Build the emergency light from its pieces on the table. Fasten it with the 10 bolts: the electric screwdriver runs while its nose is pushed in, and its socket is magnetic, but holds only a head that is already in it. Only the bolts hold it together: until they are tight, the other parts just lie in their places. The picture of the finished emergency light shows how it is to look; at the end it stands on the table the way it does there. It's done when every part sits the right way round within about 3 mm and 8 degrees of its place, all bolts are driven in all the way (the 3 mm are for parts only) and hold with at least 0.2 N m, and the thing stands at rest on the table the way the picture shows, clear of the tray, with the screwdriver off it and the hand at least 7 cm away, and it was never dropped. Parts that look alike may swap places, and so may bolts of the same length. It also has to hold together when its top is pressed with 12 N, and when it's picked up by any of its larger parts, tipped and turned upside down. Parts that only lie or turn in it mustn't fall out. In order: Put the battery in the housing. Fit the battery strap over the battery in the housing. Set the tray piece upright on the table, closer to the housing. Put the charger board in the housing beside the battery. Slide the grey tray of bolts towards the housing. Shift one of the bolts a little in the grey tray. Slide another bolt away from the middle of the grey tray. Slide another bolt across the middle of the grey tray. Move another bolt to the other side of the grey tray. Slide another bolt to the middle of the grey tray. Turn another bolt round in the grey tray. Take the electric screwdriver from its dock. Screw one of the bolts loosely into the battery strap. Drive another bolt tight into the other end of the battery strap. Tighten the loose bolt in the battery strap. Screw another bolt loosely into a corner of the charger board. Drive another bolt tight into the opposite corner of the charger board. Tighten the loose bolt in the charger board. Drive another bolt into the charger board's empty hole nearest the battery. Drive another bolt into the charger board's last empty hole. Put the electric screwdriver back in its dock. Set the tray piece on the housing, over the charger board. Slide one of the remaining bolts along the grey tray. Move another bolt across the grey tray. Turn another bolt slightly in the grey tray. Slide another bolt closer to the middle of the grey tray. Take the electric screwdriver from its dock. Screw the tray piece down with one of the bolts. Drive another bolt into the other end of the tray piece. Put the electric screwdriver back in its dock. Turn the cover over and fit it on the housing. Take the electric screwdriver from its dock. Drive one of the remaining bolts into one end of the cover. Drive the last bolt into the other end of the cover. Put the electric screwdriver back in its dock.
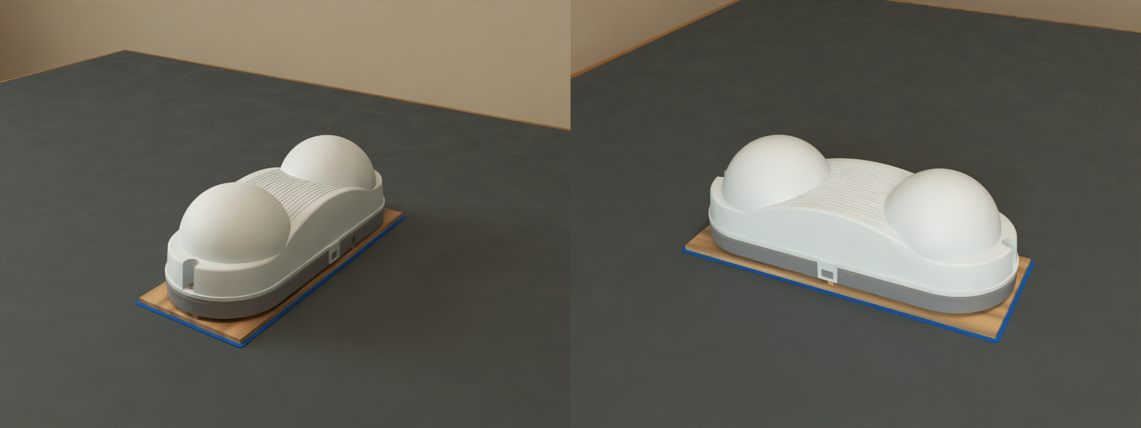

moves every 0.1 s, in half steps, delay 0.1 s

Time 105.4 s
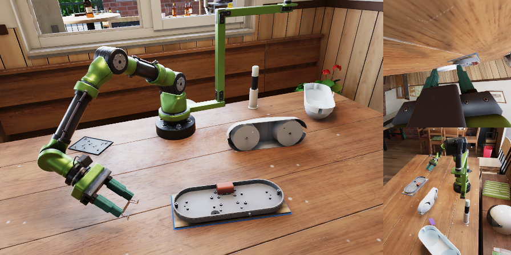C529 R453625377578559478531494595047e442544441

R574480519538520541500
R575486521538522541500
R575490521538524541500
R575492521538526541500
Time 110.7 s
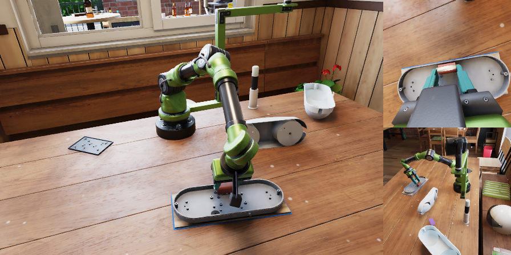C529 R519627394494587550599500513047e514549438

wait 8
R500502500
R500508500
R501514502
R501516502
R501516502501500497500
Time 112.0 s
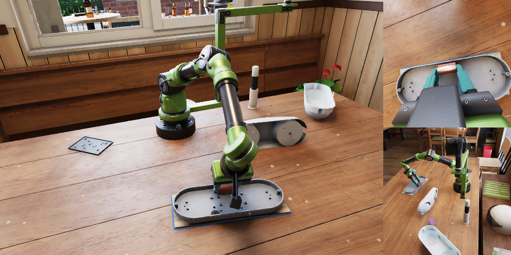C529 R519628394493587550599500513047e514550438

hold
hold
hold
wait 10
R499504498498500501500
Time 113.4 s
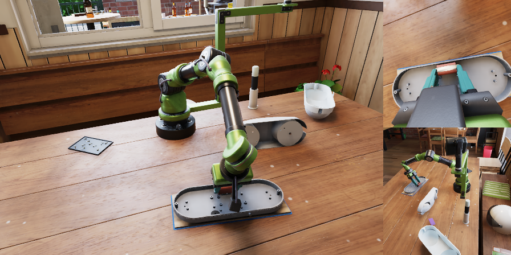C529 R519630395494586550599499513047e514551438

hold
hold
hold
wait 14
R499502503503502501500
